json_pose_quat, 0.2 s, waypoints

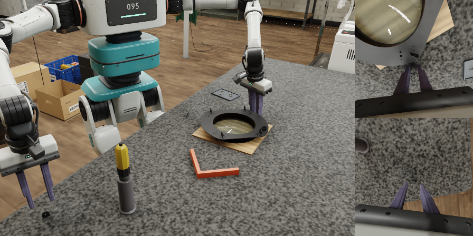R 541 -485 819, -1 0 -100, 2 -100 0, 38. L 454 385 774, -1 21 -98, -100 -2 1, 23. Base. Camera 1240 -520 1400, -73 48 -49, 55 84 0
{"right": {"position": [0.541, -0.485, 0.819], "rotation": [0.001, -1.000, -0.009, 0.005], "gripper": 0.038}, "left": {"position": [0.454, 0.385, 0.774], "rotation": [0.070, -0.711, 0.695, 0.077], "gripper": 0.023}, "base": [0.000, 0.000, 0.000]}

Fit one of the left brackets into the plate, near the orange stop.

{"right": {"position": [0.538, -0.477, 0.822], "rotation": [0.007, -1.000, -0.018, 0.006]}, "left": {"position": [0.454, 0.385, 0.780], "gripper": 0.021}}
